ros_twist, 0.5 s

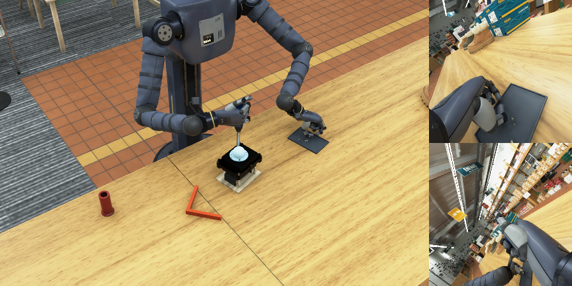R 527 -141 324, -24 96 12, 97 22 13, 0, tips 68 94 79, 21 38 76, 6 30 66, -11 29 65, -28 40 74. L 584 194 8, 24 4 -97, -38 -91 -14, 1, tips 18 -35 107, 19 -59 108, 6 -43 74, -10 -40 66, -21 -39 60. Base. Camera 1607 -1094 1415, -60 44 -67, 60 80 -1

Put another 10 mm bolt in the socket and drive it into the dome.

right_twist: {linear: {x: 0.000, y: 0.000, z: 0.000}, angular: {x: 0.00, y: 0.00, z: 0.00}}
right_gripper: {position: 0.000}
right_thumb: {thumb_x: 0.000, thumb_y: 0.000, thumb_z: 0.000}
right_index: {index_x: 0.000, index_y: 0.000, index_z: 0.000}
right_middle: {middle_x: 0.000, middle_y: 0.000, middle_z: 0.000}
right_ring: {ring_x: 0.000, ring_y: 0.000, ring_z: 0.000}
right_little: {little_x: 0.000, little_y: 0.000, little_z: 0.000}
left_twist: {linear: {x: -0.011, y: -0.031, z: 0.039}, angular: {x: 0.04, y: 0.11, z: -0.43}}
left_gripper: {position: 0.001}
left_thumb: {thumb_x: 0.000, thumb_y: 0.000, thumb_z: 0.000}
left_index: {index_x: 0.000, index_y: 0.000, index_z: 0.000}
left_middle: {middle_x: 0.000, middle_y: 0.000, middle_z: 0.000}
left_ring: {ring_x: 0.000, ring_y: 0.000, ring_z: 0.000}
left_little: {little_x: 0.000, little_y: 0.000, little_z: 0.000}
cmd_vel: {linear: {x: 0.000, y: 0.000}, angular: {z: 0.000}}
